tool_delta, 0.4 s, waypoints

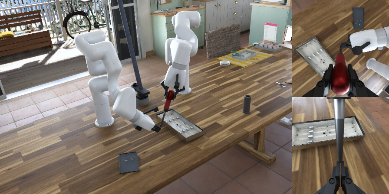R -15 840 1243, 68 70 23, 32 0 -95, 2. L 75 654 1277, -32 94 -12, -95 -32 3, 35. Camera 920, -4 46 89, 100 8 0

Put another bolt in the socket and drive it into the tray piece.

R501500499500500500498 L500500499500500500465
